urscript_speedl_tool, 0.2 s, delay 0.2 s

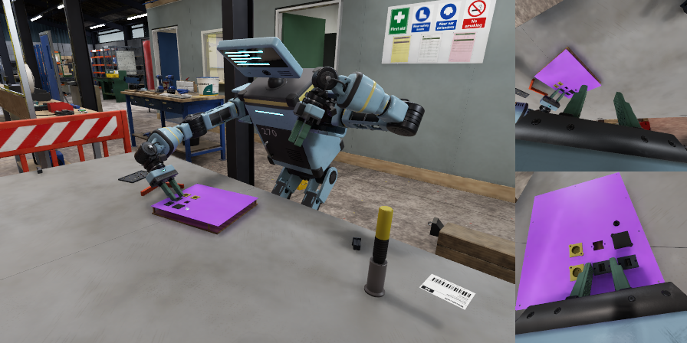R -313 475 1110, 61 71 -35, -49 -1 -87, 32. L 122 229 986, -41 91 -9, 23 0 -97, 49. Base. Camera 523, 0 32 95, 100 0 0

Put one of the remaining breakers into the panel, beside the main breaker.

speedl(in_tool([0.000, 0.000, 0.000, 0.00, 0.00, 0.00]), a=5) # right
rq_move(147) # right
speedl(in_tool([0.000, 0.000, 0.000, 0.00, 0.00, 0.00]), a=5) # left
rq_move(141) # left
set_base([0.000, 0.000, 0.00])
